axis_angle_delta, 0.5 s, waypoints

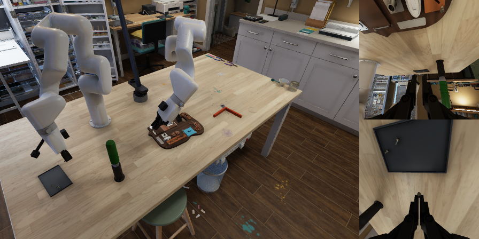R 280 -587 72, 27 11 -96, -96 1 -28, 2. L 444 -181 151, -21 -67 -71, 96 -30 0, 11. Camera 1099 -630 826, -57 53 -63, 66 75 2

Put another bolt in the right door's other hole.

right position: 3.8 5.2 0.9; rotation: -0.23 -0.22 0.95 55.2; gripper: 0.0
left position: -0.1 -1.1 -1.1; rotation: -0.92 0.31 0.24 0.5
